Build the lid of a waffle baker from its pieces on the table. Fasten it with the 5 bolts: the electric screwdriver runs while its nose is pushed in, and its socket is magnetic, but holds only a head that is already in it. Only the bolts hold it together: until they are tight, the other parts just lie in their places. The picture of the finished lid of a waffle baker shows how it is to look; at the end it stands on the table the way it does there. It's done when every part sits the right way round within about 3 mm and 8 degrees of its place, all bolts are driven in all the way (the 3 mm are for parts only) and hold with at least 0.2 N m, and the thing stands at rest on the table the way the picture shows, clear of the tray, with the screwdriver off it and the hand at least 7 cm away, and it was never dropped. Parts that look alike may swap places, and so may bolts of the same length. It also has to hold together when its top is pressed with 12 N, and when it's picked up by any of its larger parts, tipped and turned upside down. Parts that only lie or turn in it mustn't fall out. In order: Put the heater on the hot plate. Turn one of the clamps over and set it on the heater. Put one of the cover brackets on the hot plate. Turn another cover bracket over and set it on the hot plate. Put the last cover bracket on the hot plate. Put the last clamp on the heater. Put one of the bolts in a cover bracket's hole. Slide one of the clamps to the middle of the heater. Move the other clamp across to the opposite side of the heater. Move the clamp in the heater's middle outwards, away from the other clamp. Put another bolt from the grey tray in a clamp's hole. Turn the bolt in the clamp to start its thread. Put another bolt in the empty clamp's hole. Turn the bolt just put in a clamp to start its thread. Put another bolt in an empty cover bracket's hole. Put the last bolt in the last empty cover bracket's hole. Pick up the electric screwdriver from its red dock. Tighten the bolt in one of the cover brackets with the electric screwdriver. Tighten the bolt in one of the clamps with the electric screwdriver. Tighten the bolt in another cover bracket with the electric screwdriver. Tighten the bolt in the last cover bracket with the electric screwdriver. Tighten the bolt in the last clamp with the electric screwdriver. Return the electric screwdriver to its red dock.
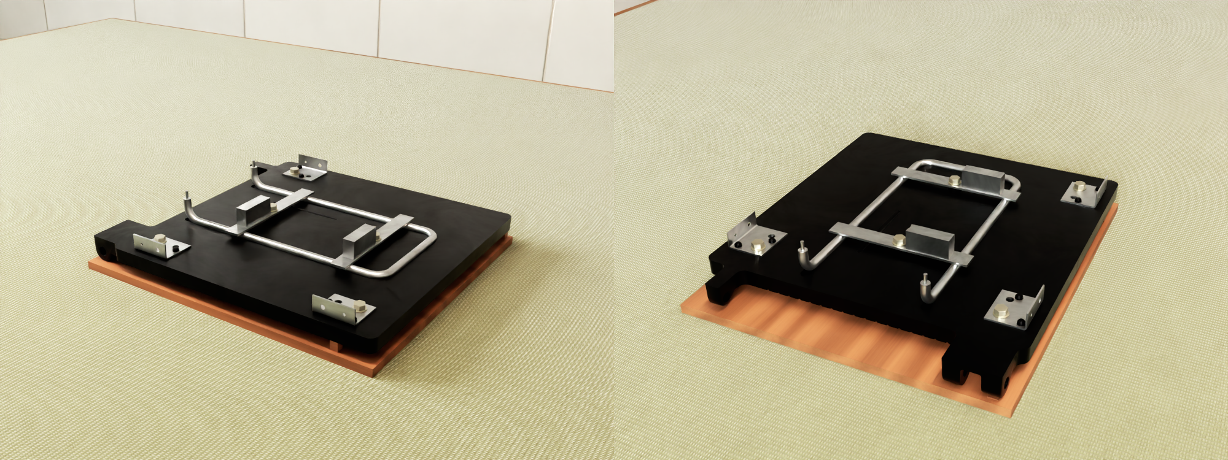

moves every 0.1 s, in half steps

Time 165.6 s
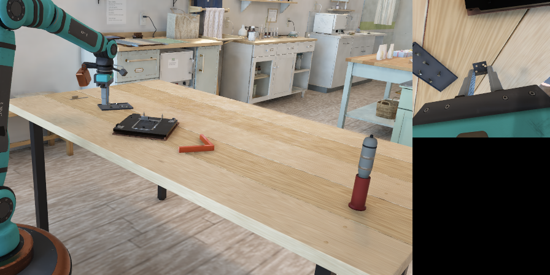C519 R405624689499600501497501400028

R607494445501512498500
R603498446501512498500
R593504451500512500500
R577514462498510499500
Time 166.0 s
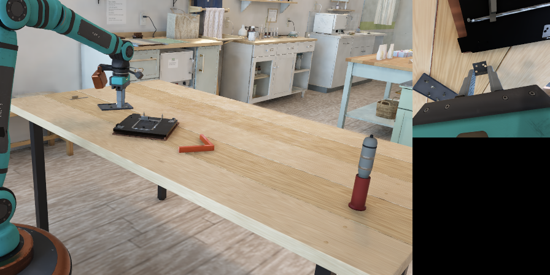C519 R423624680500600501490501401028

R556524472498508499500
R536530481
R518528488
R508522494501502498500
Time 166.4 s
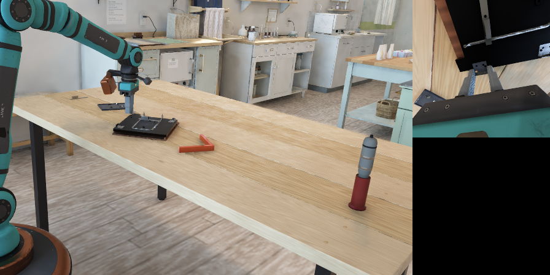C519 R431629676500600500486500401028

hold
hold
hold
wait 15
R501500498
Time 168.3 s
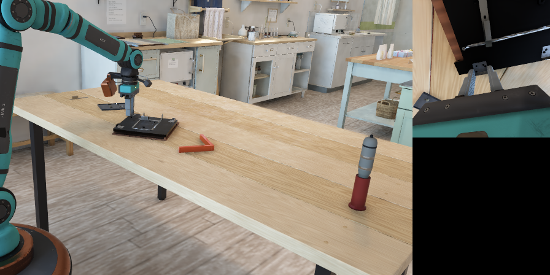C519 R431630676500600501485501401028

R500504500
R500506500
R500506500
hold
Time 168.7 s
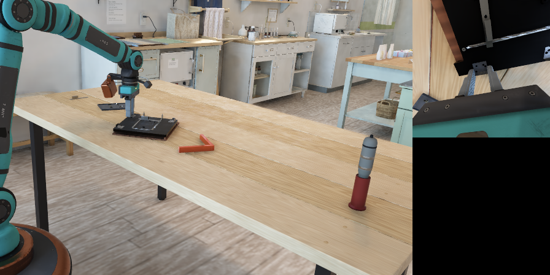C519 R431631676500600501485501401028

R498502499
R498502499
R499504498
R501504498
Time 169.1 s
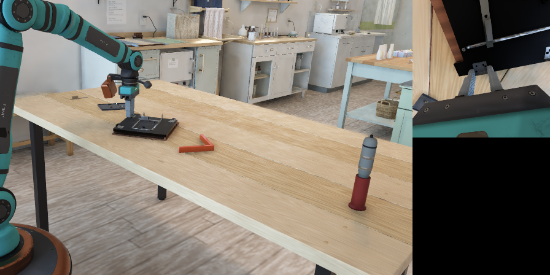C519 R431632676501600501485501401028

R501506498
hold
hold
hold
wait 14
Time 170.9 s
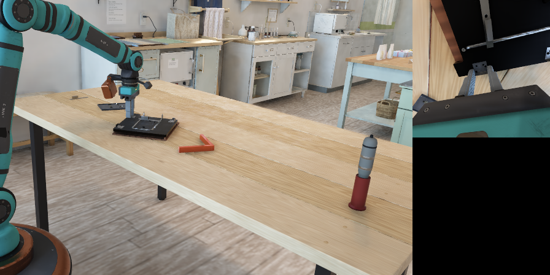C519 R431632676500600501485501401028

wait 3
R500504500
R500504500500500500514
R500506500500500500510
hold
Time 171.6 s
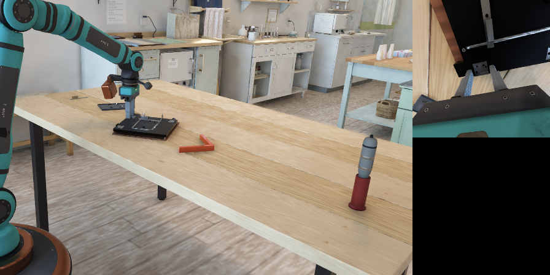C519 R432633676500600500486500401038

R499502498
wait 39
R499496498
R499488498
R496478501
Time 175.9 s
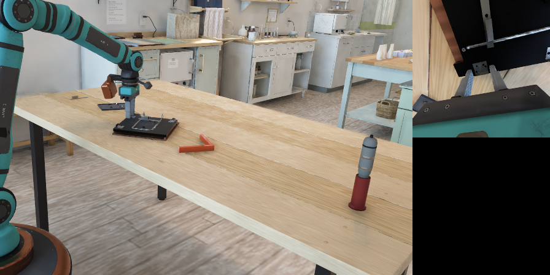C519 R431632676500600500486500401038

R493468504
R478468521502504501500
R459470542502510501500
R440478566500514500500
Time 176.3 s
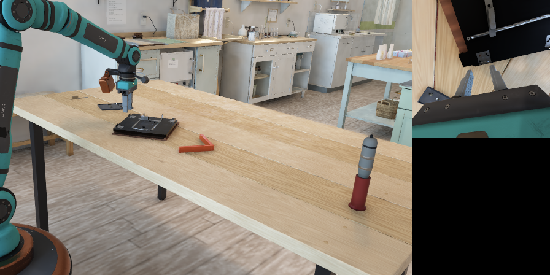C519 R427627681500600501482501402038

R427484581500518500500
R421486588500518500500
R418486591500518500504
R416484593502518501500
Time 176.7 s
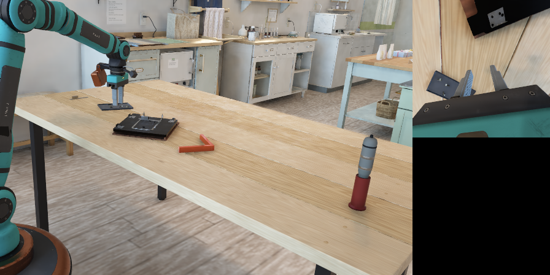C519 R413625697501600500471500404042

R413484594502520501500
R414486592502520501497
R416486593501520502500
R421488590501518502500
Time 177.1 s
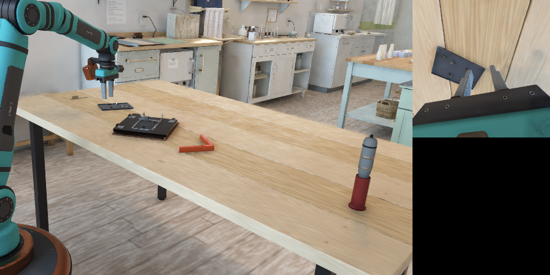C519 R398623714500600500460501408039

R423488588501518502500
R421488588500518500500
R417486589500520500500
R416486591500520500505
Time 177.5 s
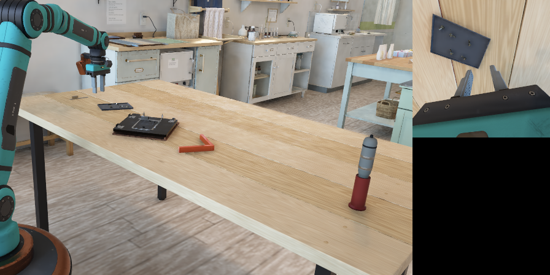C519 R384621730501600500449500414039

R416484591502520501500
R416484591502518501497
R416486591502518501500
R418488591501518502500
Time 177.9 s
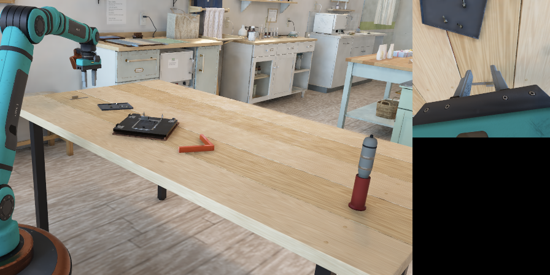C519 R370619746501600500440501420041

R419490589501518502500
R423492582502518501500
R429496574502516501500
R441508560500514500500
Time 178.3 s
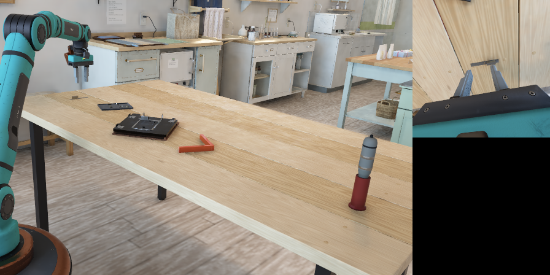C519 R357618761500600500431501427041

R456518546500510500500
R471524529500508500500
R482522514
R493514504
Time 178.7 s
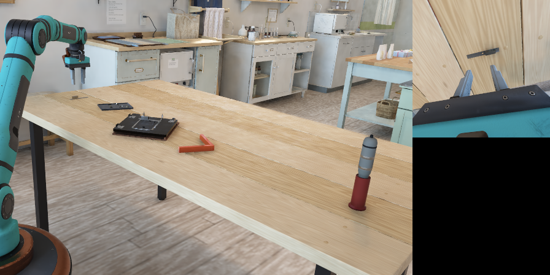C519 R351622767500600500428500430041

hold
hold
hold
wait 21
R498498491
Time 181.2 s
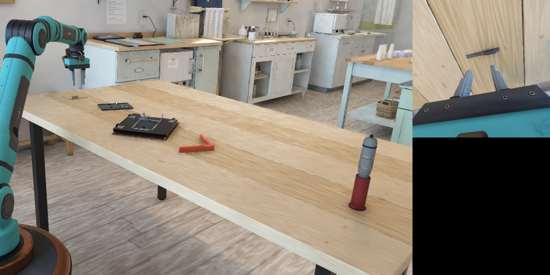C519 R351623767500600500428500430041

R497502482
R494514469
R492530460
R491538460
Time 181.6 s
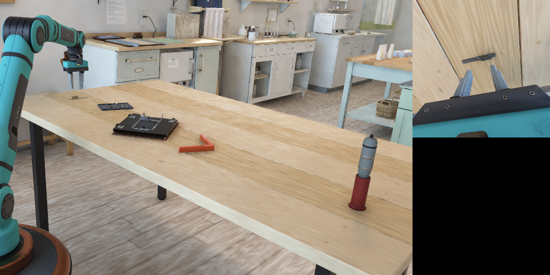C519 R350626763500600500428500430041

R493540467
R494534477
R497526487
R498514493
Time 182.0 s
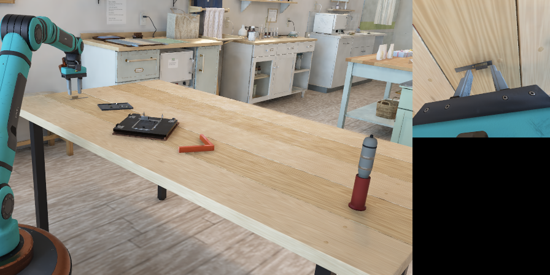C519 R349633759500600500428500430041

hold
hold
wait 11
R502504494
R505514491502498501497
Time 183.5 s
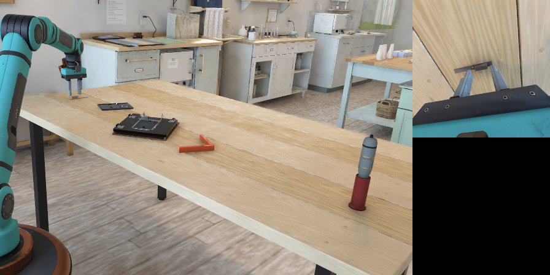C519 R349634758500600500428500430041

R505518491502498501507
R504516493
R503510497
hold
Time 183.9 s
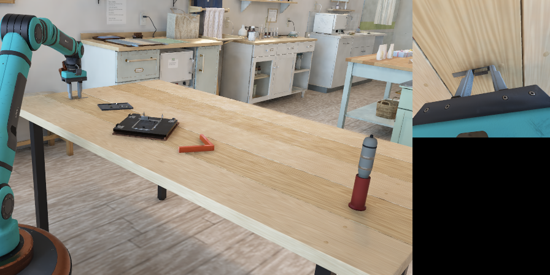C519 R350637757500600501429501430038

hold
R501496498500500500462
hold
hold
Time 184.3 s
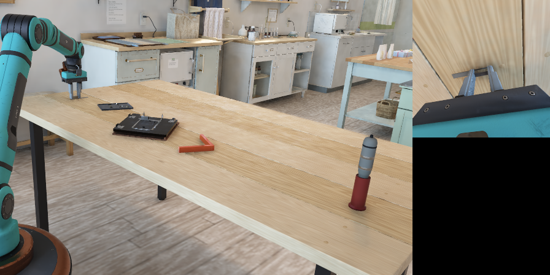C519 R350638757500600501429501430028

hold
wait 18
R501492496
R505476489500502500500
R512456479500504500500
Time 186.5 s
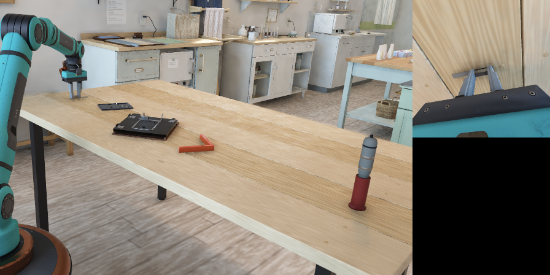C519 R351636757500600501428501430027

R530436461500510500500
R547430443500514500500
R565444423500518500500
R576466409500520500500
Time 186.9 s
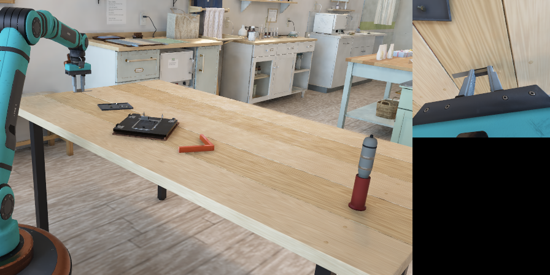C519 R359626747500600501423501436027

R582486403500522500500
R586492402500522500500
R587492400500522500500
R585492399501522498500
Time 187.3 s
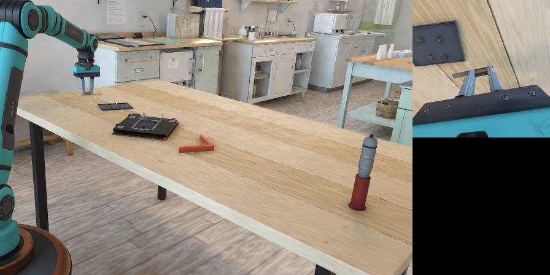C519 R374625729499600501415500448027

R583490399501522498500
R582490401501524498500
R582492403498524499500
R582494403498522499500
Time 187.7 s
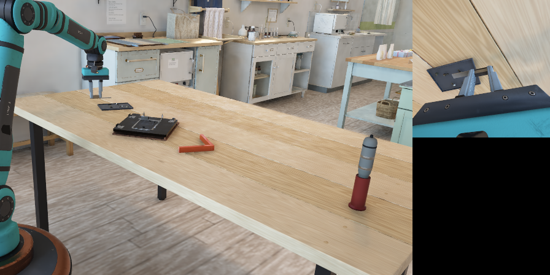C519 R388624712500600501408501461027

R582492403498522499500
R582490401501522498500
R583490399501524498500
R583494399501522498500
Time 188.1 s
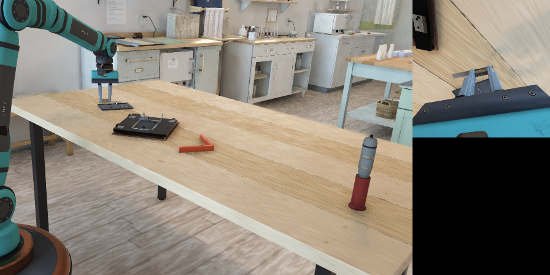C519 R403623695500600501404501474027

R585494399500522500500
R585494399500522500500
R585494399498522499500
R585494399499522498500
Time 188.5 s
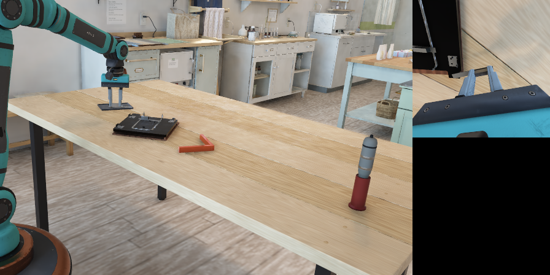C519 R417623677500600501401500487027

R584494401499522498500
R584494403501524498500
R582496403500524500500
R581496404498522499500
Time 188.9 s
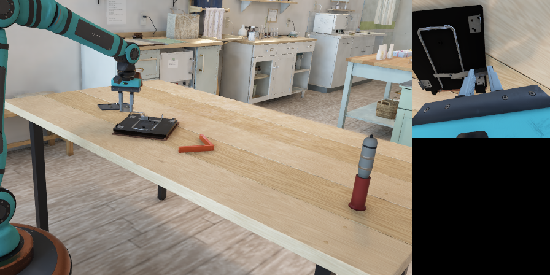C519 R432622660500600502400500501027

R574500409499520498500
R565508419499518498500
R551520436499516498500
R540528455498512499500
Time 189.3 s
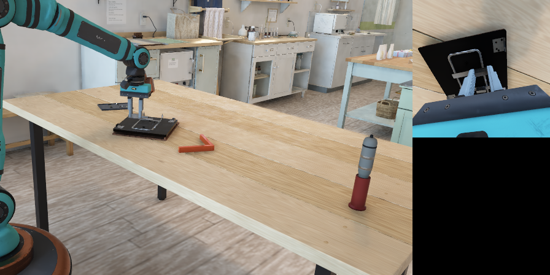C519 R442624648501600501401501511027

R525530472
R513524483500504500500
R503512490
hold
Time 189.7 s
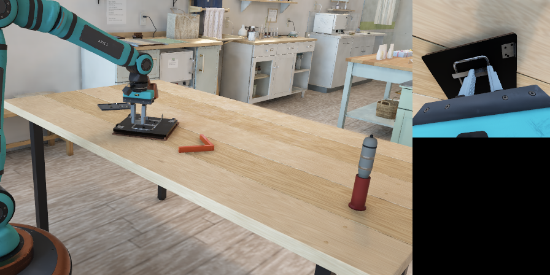C519 R445629644501600501401501515027

R498500499
hold
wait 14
R500500500
R500504500
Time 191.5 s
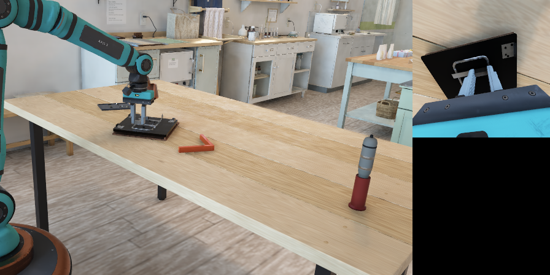C519 R445629644501600501401501515027

R500506500
R501504498
R501504498
R500504500
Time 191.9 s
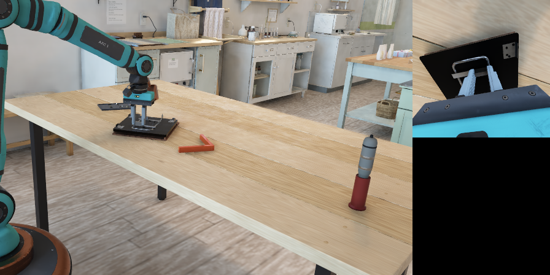C519 R445630644501600501401501515027

R498506499
R498504501
R498498499
hold
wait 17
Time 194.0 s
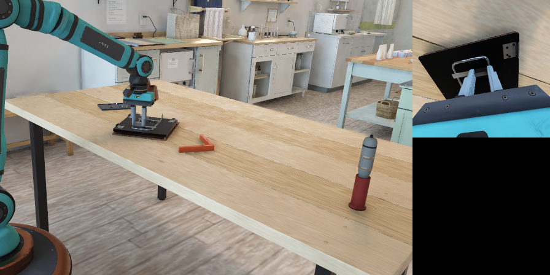C519 R445631644501600501401501515027

R498498499501500498514
R498498499501500498510
hold
hold
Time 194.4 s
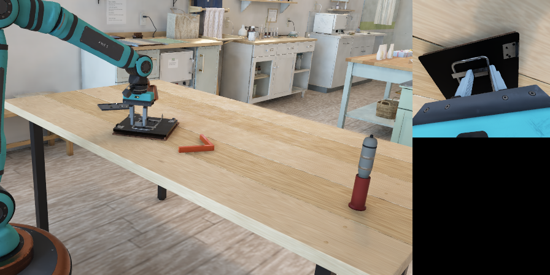C519 R445631644502600501401502515037

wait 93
R501494498
R499478498
R499462498
R499450498
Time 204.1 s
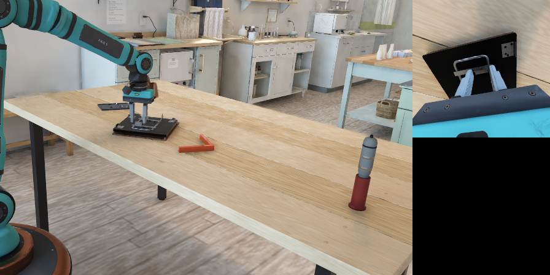C519 R445627644502600501401502515037

R499450498
R501458498
R500468500
R500482500
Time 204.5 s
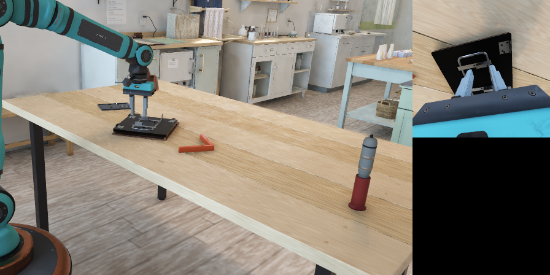C519 R445620644502600501401502515037

hold
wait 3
B500499500
B500491500
B500477500
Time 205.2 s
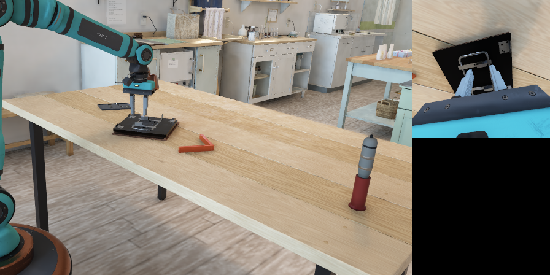C519 R446620644502600501401502515037

B500462500
B500450500
B500443501
B500443501
